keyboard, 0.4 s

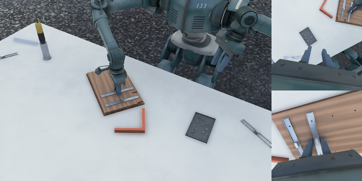R -83 904 962, 0 100 0, -38 0 92, 27. L 327 649 839, -30 95 -10, -31 0 95, 35. Base. Camera 1692, 0 68 73, 100 -1 0

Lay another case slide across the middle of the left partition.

R> r3 z4 L> d2 f2 s1 e1 z5
